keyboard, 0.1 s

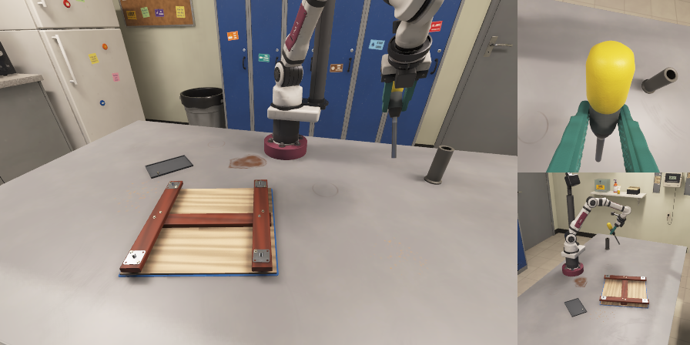R 327 174 582, 29 83 47, 94 -15 -32, 29. Camera 434, -1 52 85, 100 2 0

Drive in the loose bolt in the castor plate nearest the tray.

> a25 f1 s4 k1 q2 j2 x29
